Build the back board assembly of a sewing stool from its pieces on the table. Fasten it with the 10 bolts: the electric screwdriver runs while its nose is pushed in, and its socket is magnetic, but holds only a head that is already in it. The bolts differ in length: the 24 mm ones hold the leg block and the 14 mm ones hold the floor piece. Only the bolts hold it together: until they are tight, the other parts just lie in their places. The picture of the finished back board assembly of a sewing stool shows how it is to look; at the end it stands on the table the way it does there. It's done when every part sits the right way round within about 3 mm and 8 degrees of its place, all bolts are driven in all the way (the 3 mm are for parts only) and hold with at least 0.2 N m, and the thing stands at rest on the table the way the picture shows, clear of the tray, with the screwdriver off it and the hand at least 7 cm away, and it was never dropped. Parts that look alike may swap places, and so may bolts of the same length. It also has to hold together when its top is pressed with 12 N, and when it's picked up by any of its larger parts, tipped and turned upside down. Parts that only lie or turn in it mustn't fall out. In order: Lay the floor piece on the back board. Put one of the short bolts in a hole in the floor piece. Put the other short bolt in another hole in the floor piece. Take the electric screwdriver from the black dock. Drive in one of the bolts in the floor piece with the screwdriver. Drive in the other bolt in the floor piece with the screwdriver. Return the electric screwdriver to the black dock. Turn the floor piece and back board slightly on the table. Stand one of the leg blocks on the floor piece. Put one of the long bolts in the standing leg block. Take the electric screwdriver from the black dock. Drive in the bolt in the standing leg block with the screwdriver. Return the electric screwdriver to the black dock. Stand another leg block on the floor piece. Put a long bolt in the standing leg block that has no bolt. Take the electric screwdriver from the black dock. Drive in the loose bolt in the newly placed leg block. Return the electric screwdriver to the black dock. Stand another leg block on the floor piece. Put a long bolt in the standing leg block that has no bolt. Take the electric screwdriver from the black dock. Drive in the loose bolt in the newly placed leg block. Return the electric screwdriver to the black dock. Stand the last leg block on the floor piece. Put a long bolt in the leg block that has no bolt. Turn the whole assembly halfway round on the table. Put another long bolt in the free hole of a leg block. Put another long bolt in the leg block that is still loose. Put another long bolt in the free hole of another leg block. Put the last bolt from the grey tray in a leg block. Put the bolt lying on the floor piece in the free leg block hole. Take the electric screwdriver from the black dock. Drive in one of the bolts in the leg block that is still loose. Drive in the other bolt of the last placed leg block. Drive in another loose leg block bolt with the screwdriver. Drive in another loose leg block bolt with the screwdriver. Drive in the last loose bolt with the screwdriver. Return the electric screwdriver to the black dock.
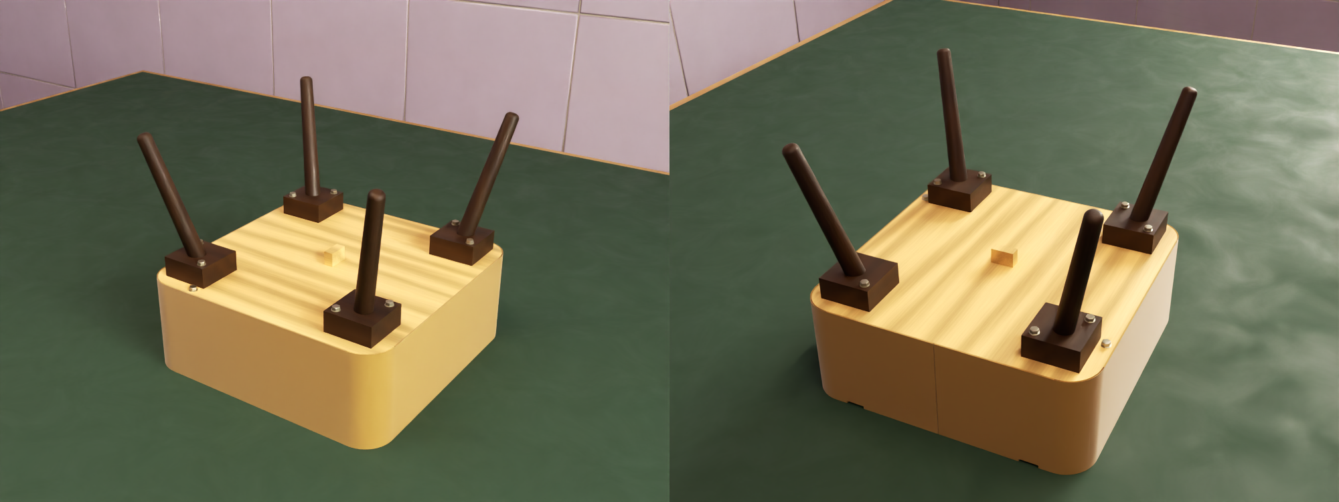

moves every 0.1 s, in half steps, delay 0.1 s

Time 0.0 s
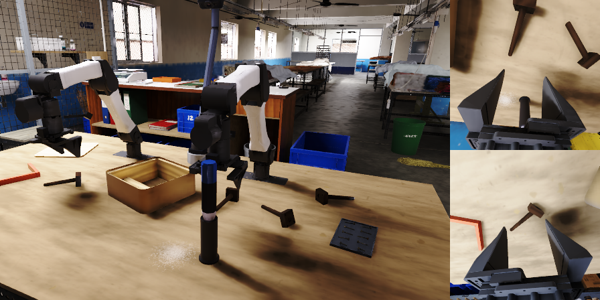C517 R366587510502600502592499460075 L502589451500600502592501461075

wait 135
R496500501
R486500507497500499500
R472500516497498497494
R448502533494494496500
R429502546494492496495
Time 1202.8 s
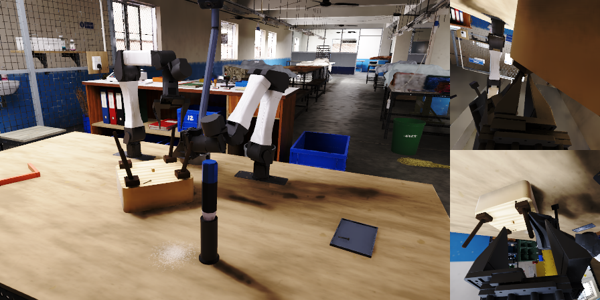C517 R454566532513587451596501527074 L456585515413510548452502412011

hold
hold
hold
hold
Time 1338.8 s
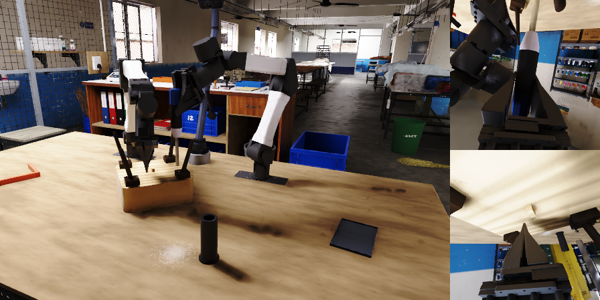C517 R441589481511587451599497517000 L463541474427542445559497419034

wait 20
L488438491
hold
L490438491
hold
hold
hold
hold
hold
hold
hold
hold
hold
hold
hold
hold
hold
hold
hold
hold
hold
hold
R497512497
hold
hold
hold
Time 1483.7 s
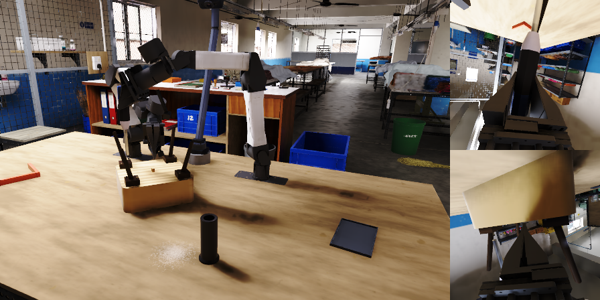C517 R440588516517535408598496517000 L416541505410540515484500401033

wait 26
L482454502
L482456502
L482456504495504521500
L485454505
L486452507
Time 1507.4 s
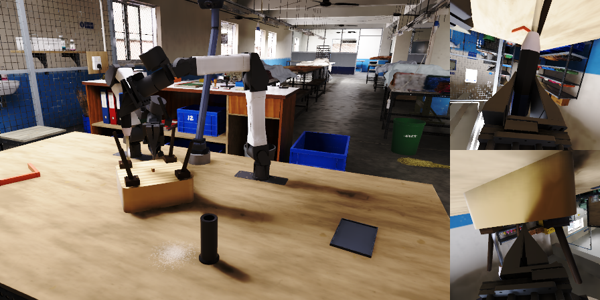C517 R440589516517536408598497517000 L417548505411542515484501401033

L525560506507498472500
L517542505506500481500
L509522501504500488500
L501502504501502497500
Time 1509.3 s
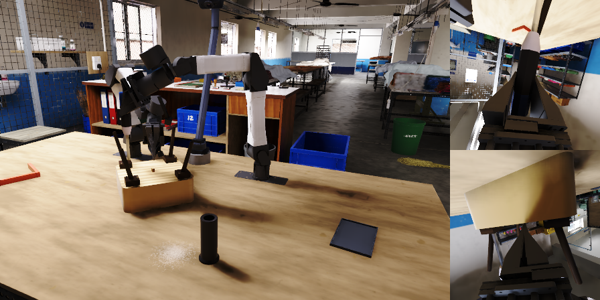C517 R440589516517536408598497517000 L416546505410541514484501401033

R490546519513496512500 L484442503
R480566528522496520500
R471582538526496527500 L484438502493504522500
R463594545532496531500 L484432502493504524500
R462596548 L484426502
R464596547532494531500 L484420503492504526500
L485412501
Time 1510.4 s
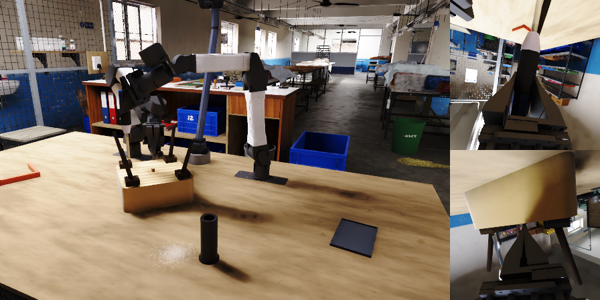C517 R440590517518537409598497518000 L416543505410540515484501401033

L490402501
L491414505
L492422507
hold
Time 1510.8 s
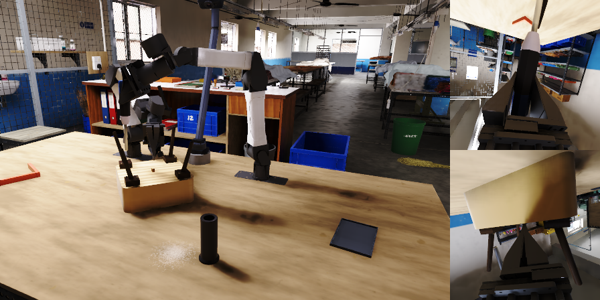C517 R440590517518537409598497518000 L417536505409538514484499401033

hold
L486438503
hold
hold
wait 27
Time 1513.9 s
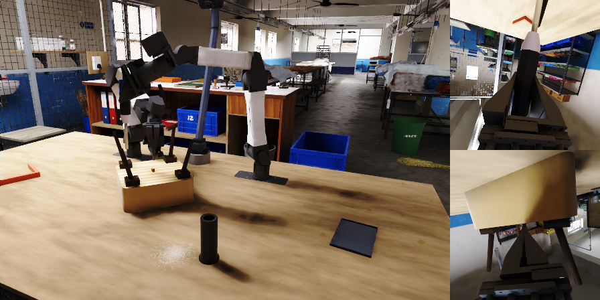C517 R440590517518537409598497518000 L417536505409538514484499401033

hold
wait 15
R469582543529496528500 L490436497
R482552532522498520500 L497432486493502522500
R492520524513498512500 L508428474492502520500
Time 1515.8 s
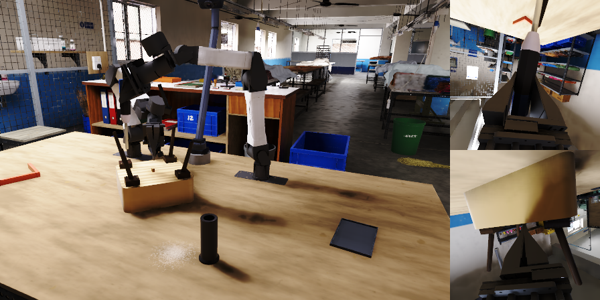C517 R440589517517537409598497518000 L417535505409538514484500401033

R500484519506496504500 L518422455490502519500
R501460515503494503500 L527418439489502517500
R501446508506490504500 L533422425487502517500
R500444506509482507500 L536430415489504517500
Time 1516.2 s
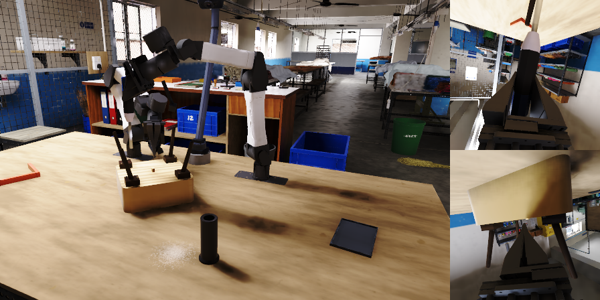C517 R440586519518539410598500519000 L422533497410541514485500401033

R498446507515474514500 L535442407488504515500
R496452499521470516500 L532454404490504514500
R500458487522466515500 L532466404
R505470473521464512500 L526476410491502516500
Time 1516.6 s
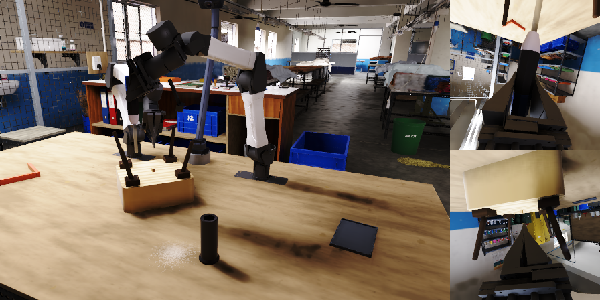C517 R440578519529550418593505536000 L431532480411543513485499401033

R510486456522462509500 L514486421
R513496440519466506500 L503490437
R518506426513470502500 L495488455490506519500
R524516419510478499500 L490484472
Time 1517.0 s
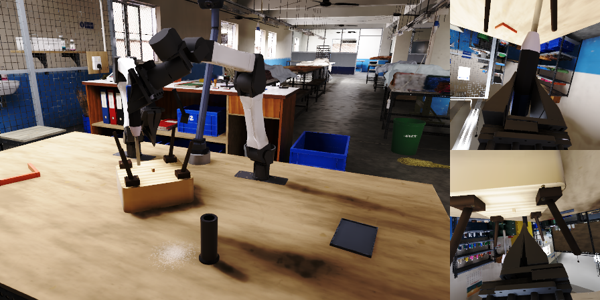C517 R442575510543561434582503557000 L435538466410543511487500401033

R531530419506486498500 L488484483
R536538428504492499500 L487484488
R536538447501494497500 L488482489
R528534467502496499500 L488476491
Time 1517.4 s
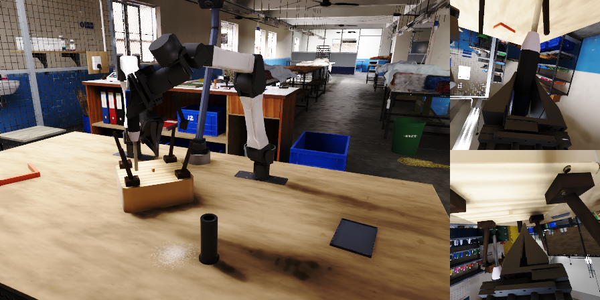C517 R448582497549564441577500564000 L435541463410542512487500401033

R519534481
R513530489501500502500
R510522492
R506520498503500501500
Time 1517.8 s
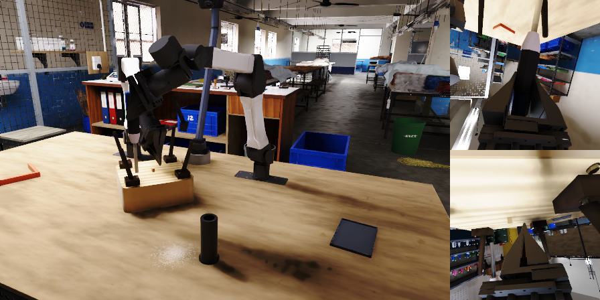C517 R451587493550564441576500564000 L435542463410542512487500401033

R503520501
hold
hold
hold
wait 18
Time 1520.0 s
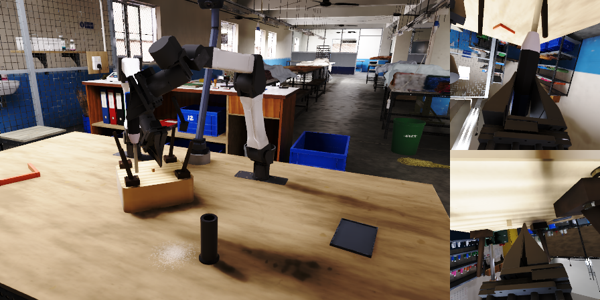C517 R451588493550564441576500565000 L435542463410542512487500401033

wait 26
L488464496
L487460498486506515500
L488458502484506516500
L490456501
L491456503484504516500
L491456503
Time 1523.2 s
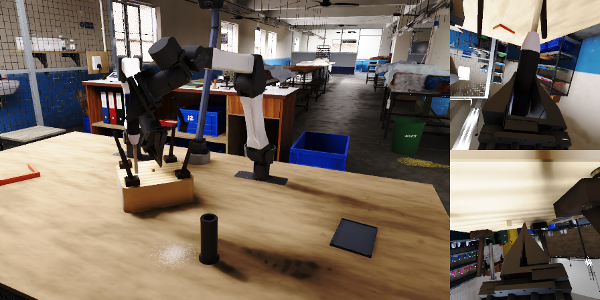C517 R451588493549564442576500565000 L434542463410542512487500401033

L491456505
L492452507483506517500
L492448507
L494446506
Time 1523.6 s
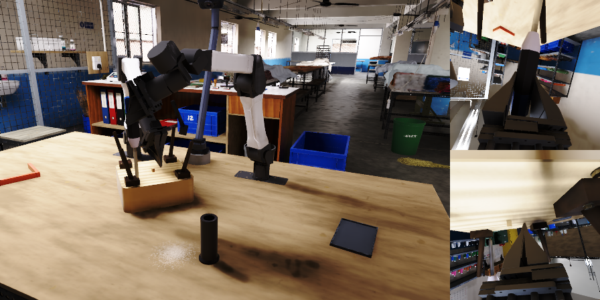C517 R451588493549564442576500565000 L434544464410542512486499401033

L493450505484504516500
L493454505486504515500
L495458504488504513500
L495462504
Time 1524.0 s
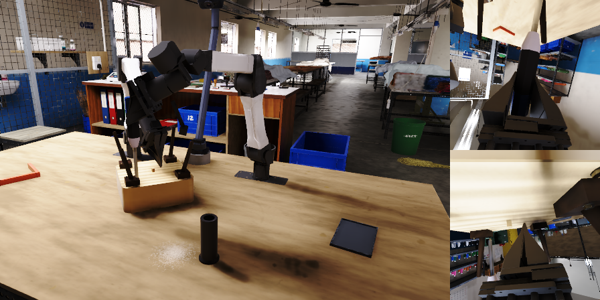C517 R451588493549564442576500565000 L434544464410542512486499401033

L495464504489502512500
hold
hold
hold
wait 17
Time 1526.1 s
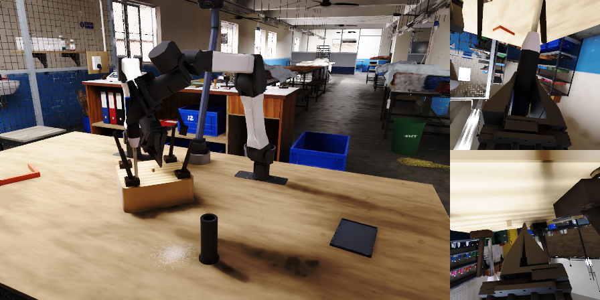C517 R451588493549564442576500565000 L434545464410542512486499401033

hold
hold
hold
hold
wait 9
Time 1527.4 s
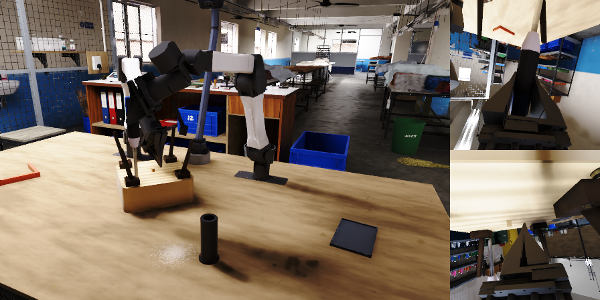C517 R451588493549564442576500565000 L434545464410542512486499401033

hold
hold
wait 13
L496468506491502510500
L500474511496502506500
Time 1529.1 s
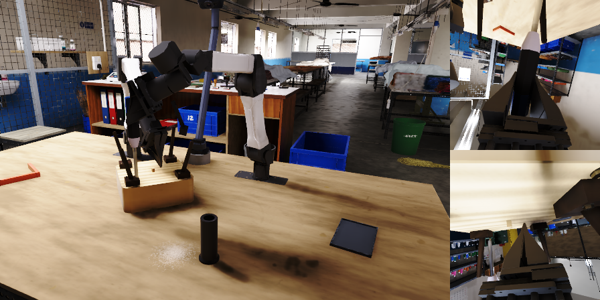C517 R451588493549564442576500565000 L434545464410542512486499401033

L503478514498502505500
L503480516
L502478516
L498474518498502507500
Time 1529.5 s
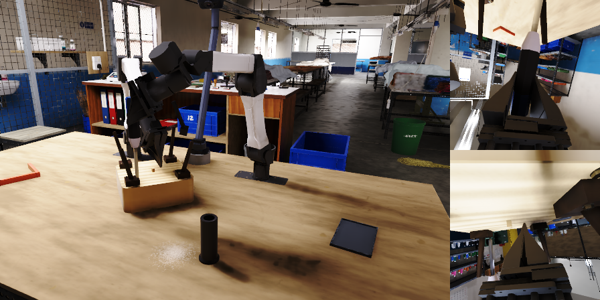C517 R451588493549564442576500565000 L434545464410542512486499401033

L495472515496504508500
L490472501493502509500
L489472493491500510500
L493474487
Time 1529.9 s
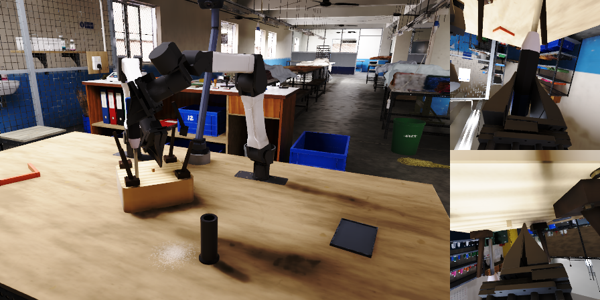C517 R451588493549564442576500565000 L434545464410542512486499401033

L499476485492500507500
L499480490494502506500
L502480495496502506500
L508478504499500504500
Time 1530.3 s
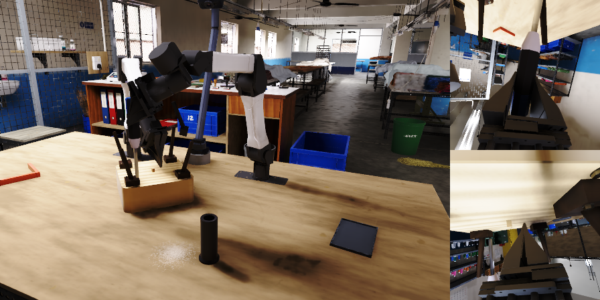C517 R451588493549564442576500565000 L435545464410542512486498401033

L508478512501502504500
L505474515500502506500
L502472518
L500472519499504509500
L495470517
L489470510497502510500
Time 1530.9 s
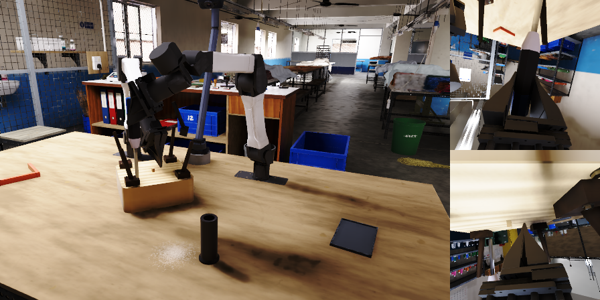C517 R451588493549564442576500565000 L434545465410542512486498401033

L484472503494502508500
L485472499493502509500
L489472493492502507500
L493472487
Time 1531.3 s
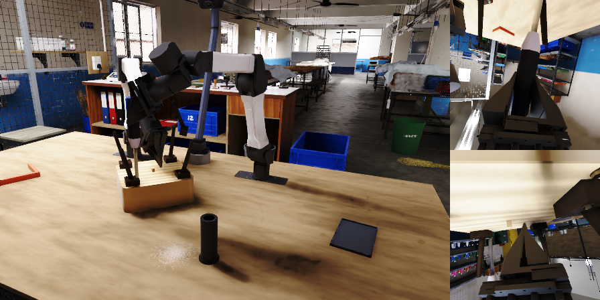C517 R451588493549564442576500565000 L434545464410542511487498401033

L497474486
L499478490494502508500
L504478494496500508500
L510476505500502506500
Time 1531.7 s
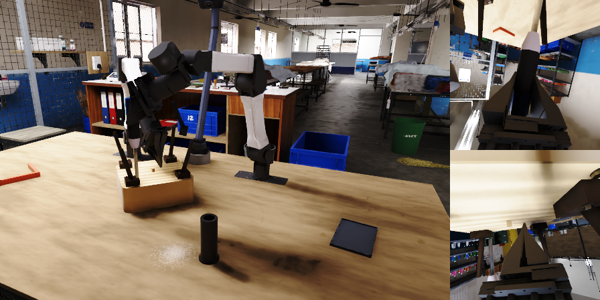C517 R451588493549564442576500565000 L434545464410543512487499401033

L509476514
L502474518500504506500
L498472520498504507500
L497470516497504510500
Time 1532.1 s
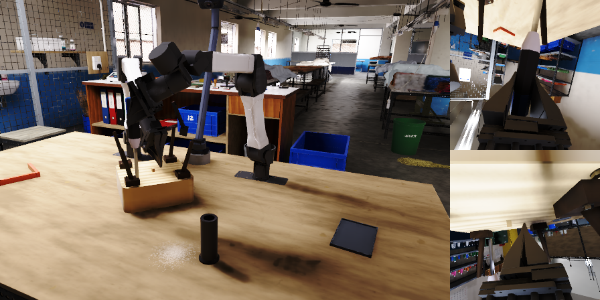C517 R451588493549564442576500565000 L434545464410543512486499401033

L495472510497502510500
L494476502496502508500
L494478500496502506500
L494478500496502506500
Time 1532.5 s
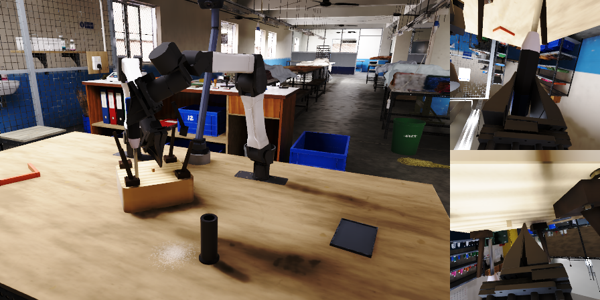C517 R451588493549564442576500565000 L434545464410542512486499401033

L494478500
hold
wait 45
L496484501498502505500
L501502504501500497500
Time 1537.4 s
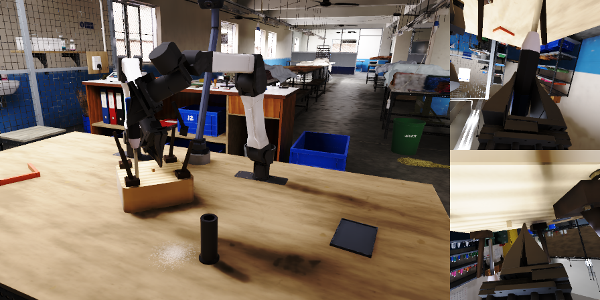C517 R451588493549564442576500565000 L434545464410543512486499401033

L509526507506498492500
L517546507511494483500
L526566512517492475500
L535586515523490469500
L545606518528490460500
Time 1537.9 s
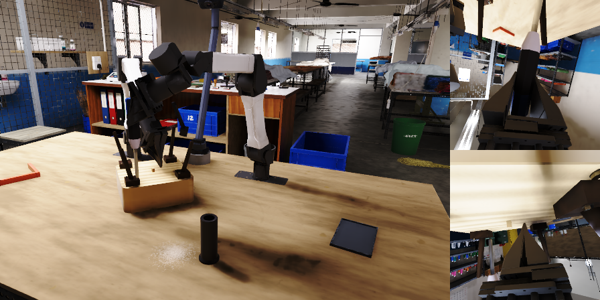C517 R451588493549564442576500565000 L434546464411543511487499401033

L552622526532488453500
L558636532536486447500
L561636527538486444500
L560636525
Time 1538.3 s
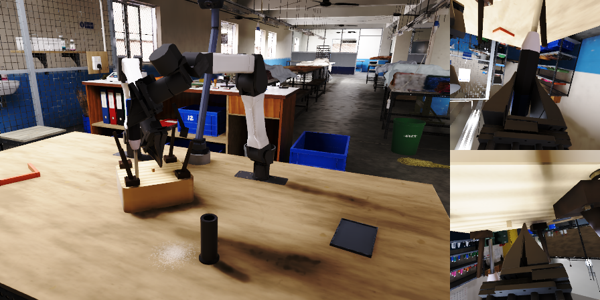C517 R451588493549564442576500565000 L435548464411544511487499401033

hold
hold
L558636526
hold
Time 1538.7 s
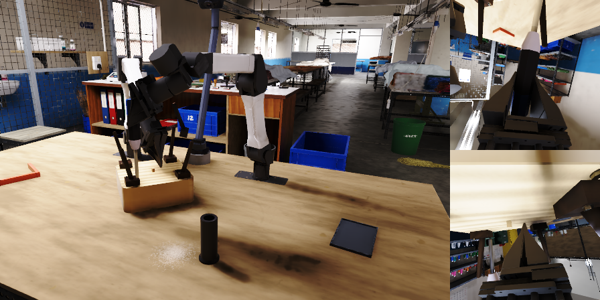C517 R451588493549564442576500565000 L435548464411544511487499401033

L558636526
hold
hold
hold
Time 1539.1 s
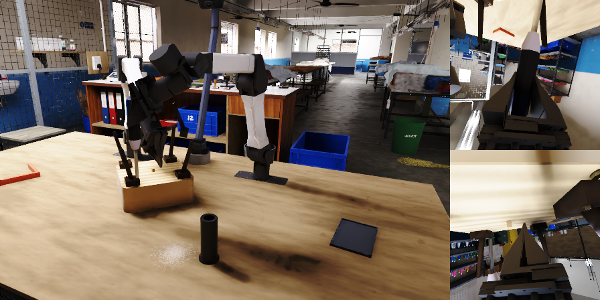C517 R451588493549564442576500565000 L435548464411544511487499401033

L558638526538486446500
hold
hold
hold
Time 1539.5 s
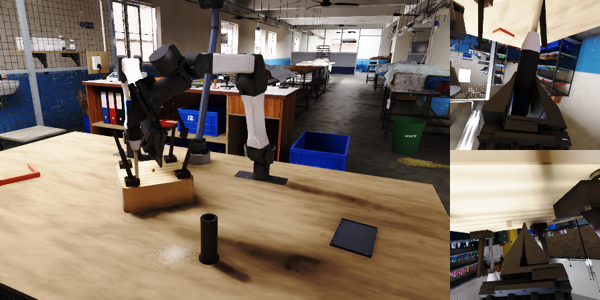C517 R451588493549564442576500565000 L435548464411544511487499401033

hold
L559636528
hold
hold
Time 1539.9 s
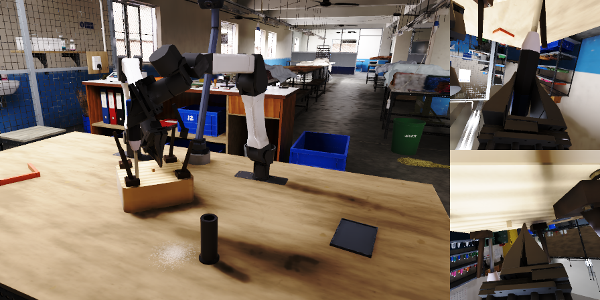C517 R451588493549564442576500565000 L435548464411544511487499401033

hold
hold
hold
L559636528
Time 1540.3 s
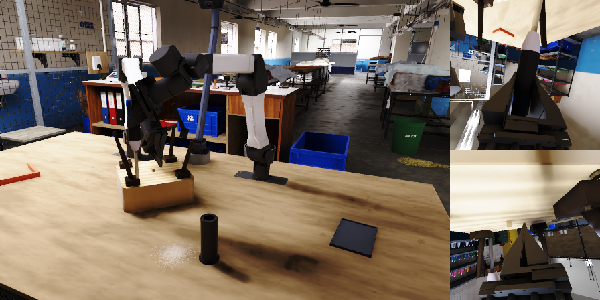C517 R451588494549564442576500565000 L435548464411544511487499401033

hold
hold
hold
hold
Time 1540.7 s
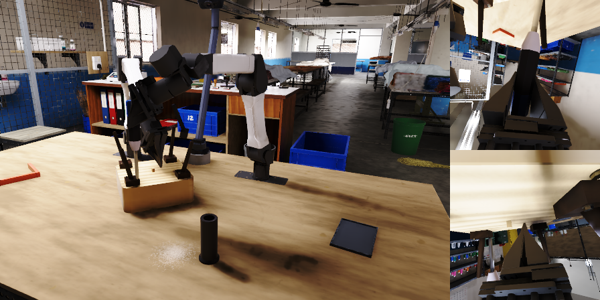C517 R451588494549564442576500565000 L435548464411544511487499401033

hold
L559636528
hold
hold
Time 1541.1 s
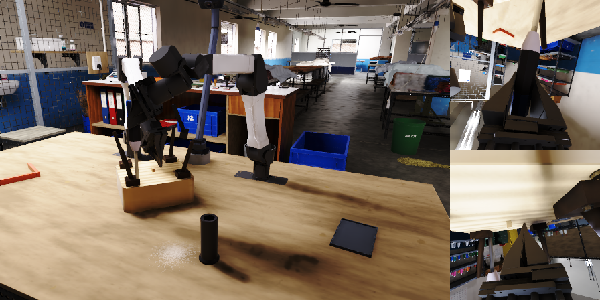C517 R451588494549564442576500565000 L435549464411544511487499401033

hold
hold
hold
hold
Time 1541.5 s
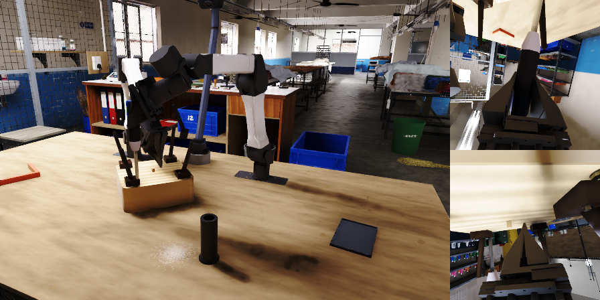C517 R451588494549564442576500565000 L435549464411544511487499401033

hold
L559636528
hold
hold
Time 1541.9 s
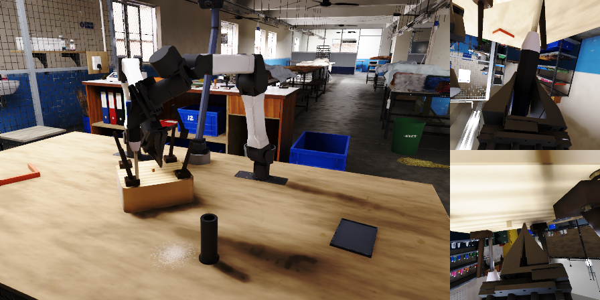C517 R451588494549564442576500565000 L435549464411544511487499401033

hold
hold
hold
L561636529
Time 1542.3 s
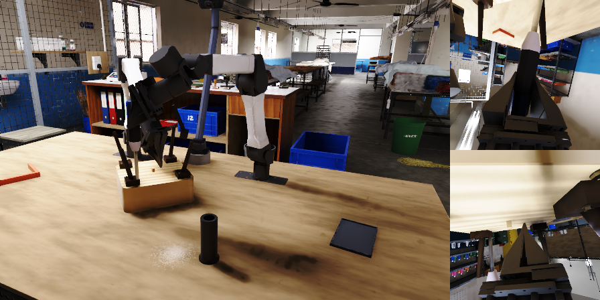C517 R451588494549564442576500565000 L435549464411544511487499401033

hold
hold
hold
L559636530
